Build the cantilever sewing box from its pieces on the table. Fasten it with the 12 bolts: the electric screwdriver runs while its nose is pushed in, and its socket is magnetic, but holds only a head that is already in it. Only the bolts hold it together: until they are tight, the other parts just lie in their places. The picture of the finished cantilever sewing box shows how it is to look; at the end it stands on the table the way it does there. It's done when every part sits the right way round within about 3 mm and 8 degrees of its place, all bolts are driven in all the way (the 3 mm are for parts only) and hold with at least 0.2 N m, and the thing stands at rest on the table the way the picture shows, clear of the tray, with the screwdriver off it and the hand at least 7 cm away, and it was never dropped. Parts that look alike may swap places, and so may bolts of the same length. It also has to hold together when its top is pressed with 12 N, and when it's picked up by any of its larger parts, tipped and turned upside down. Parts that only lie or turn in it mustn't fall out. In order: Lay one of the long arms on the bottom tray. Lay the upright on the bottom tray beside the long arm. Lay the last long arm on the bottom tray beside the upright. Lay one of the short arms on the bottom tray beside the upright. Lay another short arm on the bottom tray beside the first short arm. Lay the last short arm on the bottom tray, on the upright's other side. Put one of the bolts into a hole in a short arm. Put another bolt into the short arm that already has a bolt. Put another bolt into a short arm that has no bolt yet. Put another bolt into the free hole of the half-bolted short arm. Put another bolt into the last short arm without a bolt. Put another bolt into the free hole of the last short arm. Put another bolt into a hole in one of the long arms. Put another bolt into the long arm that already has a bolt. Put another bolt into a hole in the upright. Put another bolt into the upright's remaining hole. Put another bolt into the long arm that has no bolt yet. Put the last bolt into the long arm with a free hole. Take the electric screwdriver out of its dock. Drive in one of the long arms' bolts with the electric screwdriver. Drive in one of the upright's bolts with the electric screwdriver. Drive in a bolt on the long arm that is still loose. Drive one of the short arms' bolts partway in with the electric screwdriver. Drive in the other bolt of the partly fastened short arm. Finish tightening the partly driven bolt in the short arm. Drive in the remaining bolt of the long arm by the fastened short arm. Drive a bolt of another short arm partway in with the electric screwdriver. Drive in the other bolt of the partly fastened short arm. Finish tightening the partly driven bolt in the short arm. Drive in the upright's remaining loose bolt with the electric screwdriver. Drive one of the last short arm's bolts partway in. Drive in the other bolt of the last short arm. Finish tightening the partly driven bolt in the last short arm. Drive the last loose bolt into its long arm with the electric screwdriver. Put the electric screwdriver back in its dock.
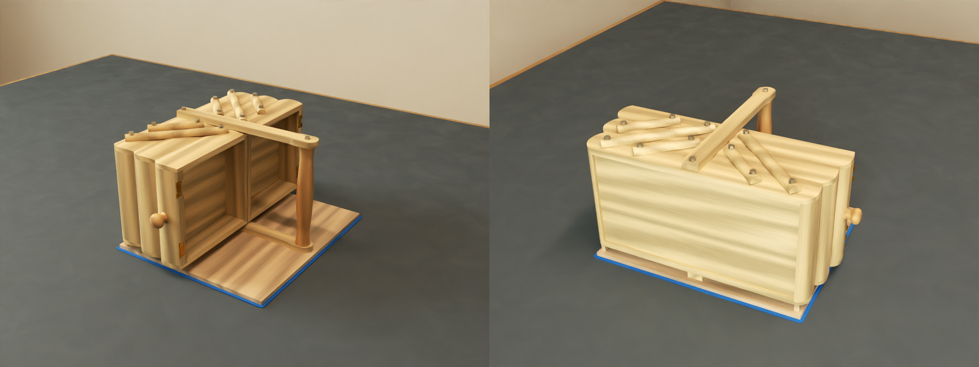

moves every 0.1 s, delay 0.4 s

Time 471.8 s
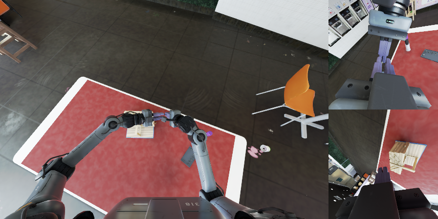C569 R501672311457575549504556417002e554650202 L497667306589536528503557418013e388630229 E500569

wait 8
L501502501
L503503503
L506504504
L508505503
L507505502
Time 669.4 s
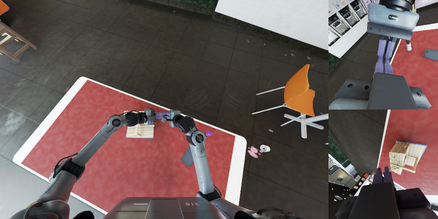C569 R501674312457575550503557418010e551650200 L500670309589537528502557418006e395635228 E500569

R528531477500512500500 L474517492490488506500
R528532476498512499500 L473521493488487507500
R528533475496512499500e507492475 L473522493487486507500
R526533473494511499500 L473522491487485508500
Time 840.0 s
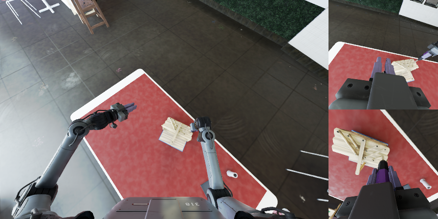C568 R555711290502600501600498507032e560652200 L453658320560552560570500429013e377628212 E500569

hold
hold
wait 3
R500502499
R499499499
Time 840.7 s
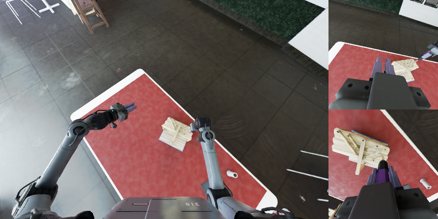C568 R555711290502600501600498507032e560652200 L453658320560552560570500429013e377628212 E500569

R496495499
R493492499
R486490497499500502500
R477490496
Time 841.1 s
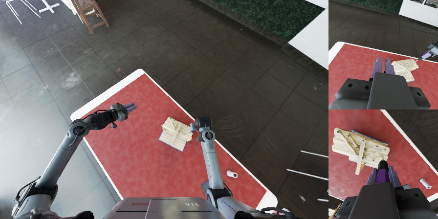C568 R555710290502600501600498507032e560652200 L453658320560552560570500429013e377628212 E500569

R476495495
R480500495
R486502497
R491502498
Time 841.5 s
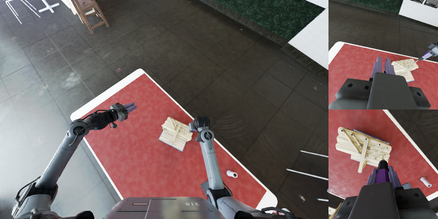C569 R551708287501600500600499509031e562652199 L454659317559552561572500430013e380629207 E500569

hold
R499500500499500500500
R500499500
hold
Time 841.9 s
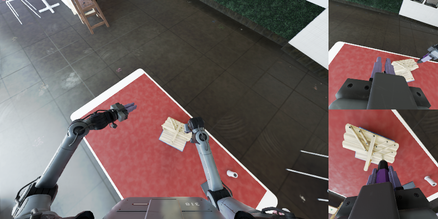C569 R543708285501600500600499509031e563652198 L454659317559552561572500430013e380629207 E500569

hold
hold
hold
hold
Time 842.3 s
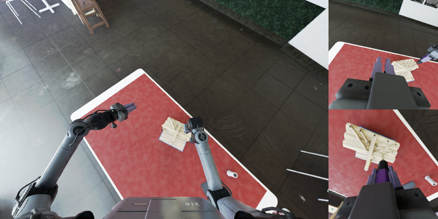C569 R543708285501600499600499509031e563652198 L454659317559552561572500430013e380629207 E500569

hold
R500500500
R500501500
R500502500
R500502500
hold
R500501500
hold
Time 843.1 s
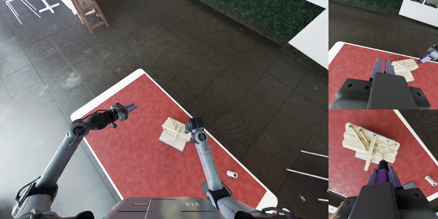C569 R543709285501600499600499509031e563652198 L454659317559552561572500430013e380629207 E500569

hold
hold
hold
hold
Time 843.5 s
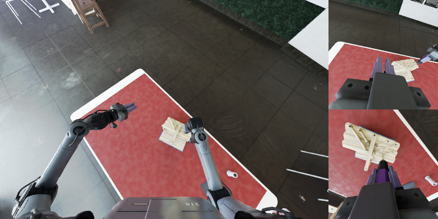C568 R542709287501600499600499507031e560652200 L453658320560552560570500429013e377628212 E500569

hold
hold
hold
hold
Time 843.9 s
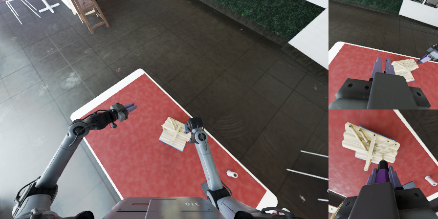C569 R543709285501600499600499509031e563652198 L454659317559552561572500430013e380629207 E500569

hold
hold
hold
hold
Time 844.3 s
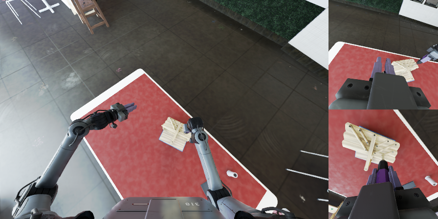C569 R543709285501600499600499509031e563652198 L454659317559552561572500430013e380629207 E500569

hold
R500502500
R500503500
R500503499
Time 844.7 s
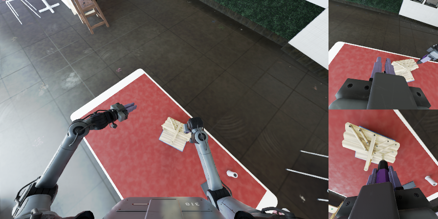C569 R543709285501600499600499509031e563652198 L454659317559552561572500430013e380629207 E500569

hold
R500503499
hold
R499504499
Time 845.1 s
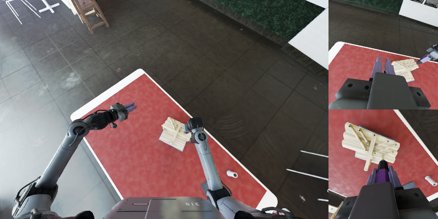C568 R542709287501600499600499507031e560652200 L453658320560552560570500429013e377628212 E500569

hold
R500503499501500500500
hold
R500503500
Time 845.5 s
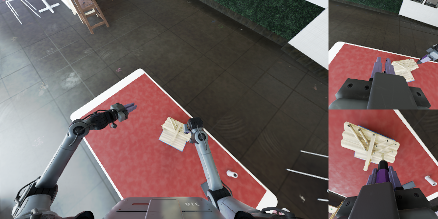C568 R542709287501600498600499507032e560652200 L453658320560552560570500429013e377628212 E500569

hold
R500503500
hold
R500503499
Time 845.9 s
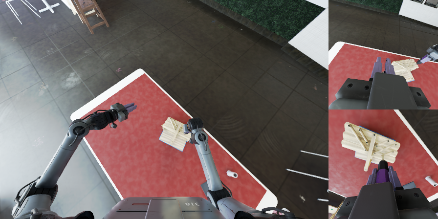C569 R543710285501600499600499509031e563652198 L454659317559552561572500430013e380629207 E500569

hold
hold
hold
R500503500
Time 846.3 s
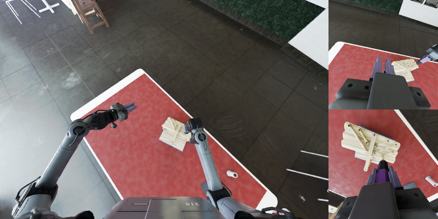C568 R542710287501600499600499507031e560652200 L453658320560552560570500429013e377628212 E500569

hold
hold
R500503499
hold
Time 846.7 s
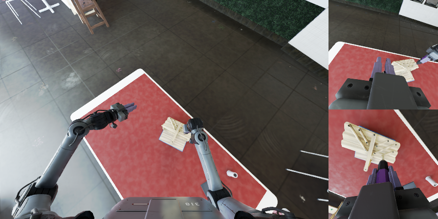C568 R542710287501600499600499507031e560652200 L453658320560552560570500429013e377628212 E500569

hold
R500504500
hold
hold
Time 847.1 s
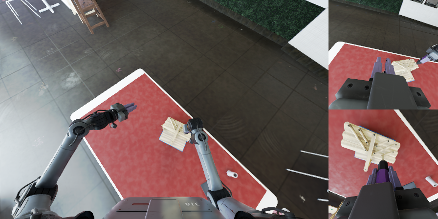C569 R543711285501600499600500509031e563652198 L454659317559552561572500430013e380629207 E500569

hold
R500503499
hold
hold
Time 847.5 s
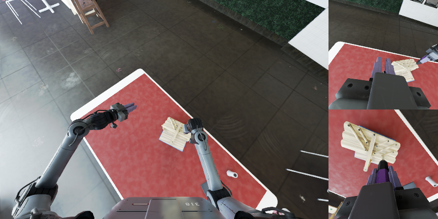C568 R542711287501600499600499507031e560652200 L453658320560552560570500429013e377628212 E500569

R500504500
hold
hold
hold
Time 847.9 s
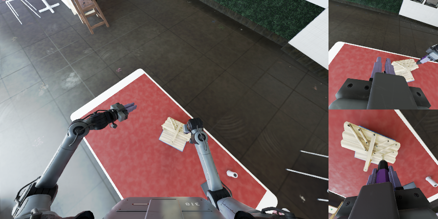C568 R542711287501600499600499507031e560652200 L453658320560552560570500429013e377628212 E500569

hold
hold
hold
hold
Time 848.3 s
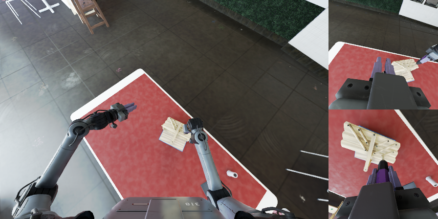C568 R542711287501600499600499507031e560652200 L453658320560552560570500429013e377628212 E500569

hold
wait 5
R500501499
R500498500
R501494502
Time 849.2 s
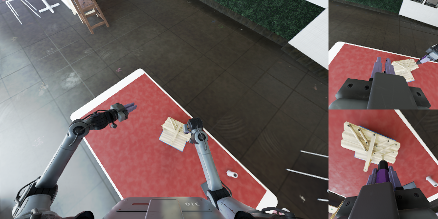C568 R542711287501600499600499507031e560652200 L453658320560552560570500429013e377628212 E500569

R505489506
R512485513
R520485520
R525487522501500500500
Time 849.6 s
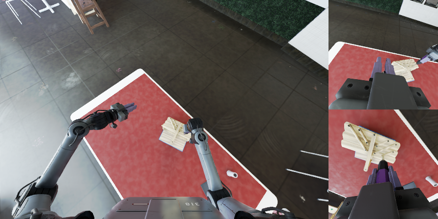C569 R543711285501600499600499509031e563652198 L454659317559552561572500430013e380629207 E500569

R528489522
R524492519
R517494514501500499500
R509497507
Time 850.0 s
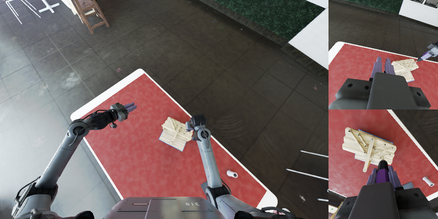C569 R548706290501600499600499509031e561653202 L454659317559552561572500430013e380629207 E500569

R504499502
hold
hold
hold
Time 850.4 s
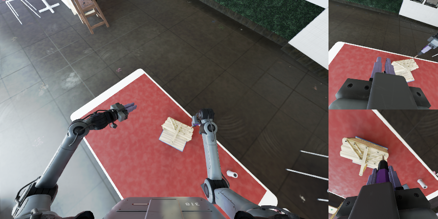C569 R558702298501600500600499509031e561653208 L454659317559552561572500430013e380629207 E500569

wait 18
R500503498499500500500
R500508495
R500510495
R500508497
